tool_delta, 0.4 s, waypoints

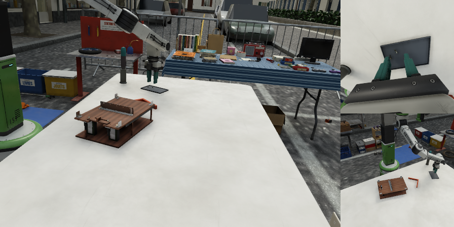R -82 455 1714, 0 100 0, 84 0 -54, 38. Base. Camera 1266, 2 36 93, 100 -7 0

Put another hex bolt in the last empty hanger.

R501501485505518492500 B500500500
